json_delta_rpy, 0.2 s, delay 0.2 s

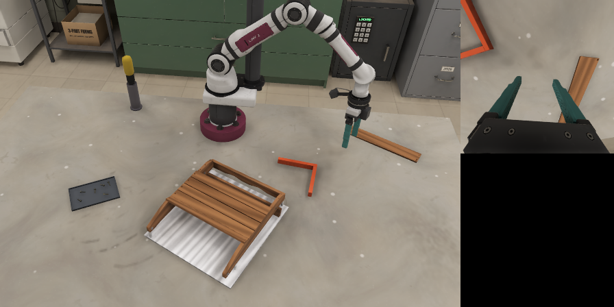R 90 447 74, 5 2 -100, -88 48 -4, 67. Camera 1176 185 997, -72 -10 -69, -13 99 0

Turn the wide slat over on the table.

{"arm": {"position": {"x": -45.2, "y": 5.8, "z": -6.2}, "rotation": {"roll": -0.5, "pitch": 0.8, "yaw": -0.1}}}
